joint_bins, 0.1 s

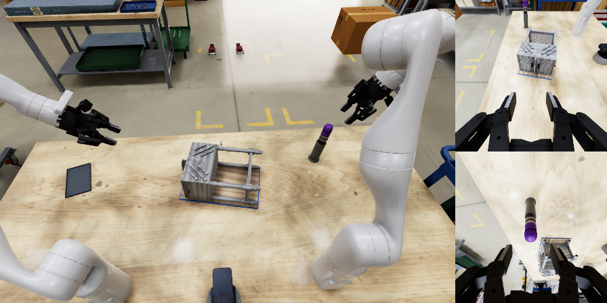R joints -2 36 53 79 -44 96 -44, 511 -479 274, 6 39 -92, -99 17 1, 62. L joints -71 67 -89 91 17 74 79, 471 347 264, 0 -78 -62, -100 0 0, 50. Camera -84 -5 821, 63 -4 -77, -7 -100 0

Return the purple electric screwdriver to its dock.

done
